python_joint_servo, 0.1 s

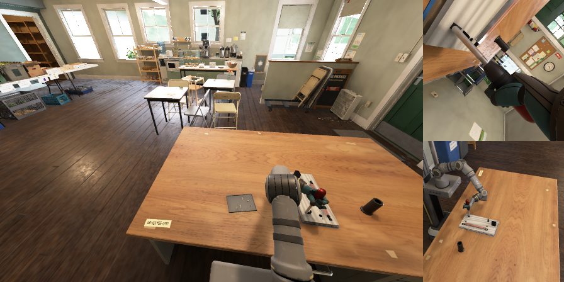R joints -2 60 -22 77 -57 90 42, 393 -270 151, -94 -35 -7, 35 -93 -7, 0, tips 30 55 86, 16 30 60, 5 29 59. Torso joints 506. Base. Camera 26 170 733, 80 11 -59, 13 -99 0
arm.servo_j([-0.031, 1.047, -0.379, 1.348, -0.989, 1.571, 0.725])
arm.gripper.move(0.000)
arm.move_thumb(0.030, 0.055, 0.086)
arm.move_index(0.016, 0.030, 0.060)
arm.move_middle(0.005, 0.029, 0.059)
torso.move(0.506)
base.move(0.000, 0.000, 0.000)

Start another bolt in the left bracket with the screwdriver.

arm.servo_j([-0.033, 1.040, -0.380, 1.351, -0.990, 1.573, 0.721])
arm.move_thumb(0.028, 0.064, 0.080)
arm.move_index(0.018, 0.037, 0.043)
arm.move_middle(0.004, 0.040, 0.046)
